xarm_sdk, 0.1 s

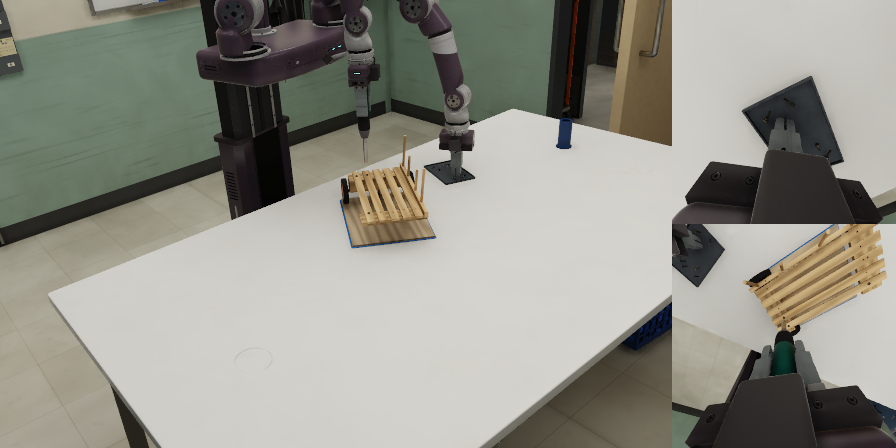R 312 -40 273, 0 1 -100, 40 -92 -1, 31. L 437 237 15, 0 -1 -100, -95 -31 0, 2. Base. Camera 1249 -1344 794, -56 69 -47, 80 60 -8
right.set_servo_cartesian([312.1, -40.3, 272.8, -179.6, -0.2, 23.8])
right.set_gripper_position(279)
left.set_servo_cartesian([436.7, 237.3, 15.1, 179.9, -0.3, -71.8])
left.set_gripper_position(18)
base.move(0.0, 0.0, 0.0)

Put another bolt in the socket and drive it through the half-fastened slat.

right.set_servo_cartesian([312.0, -40.2, 273.8, -179.5, -0.2, 23.8])
right.set_gripper_position(191)
left.set_servo_cartesian([436.9, 237.0, 17.0, 180.0, -0.3, -71.9])
left.set_gripper_position(34)
base.move(-0.1, -0.2, 0.0)
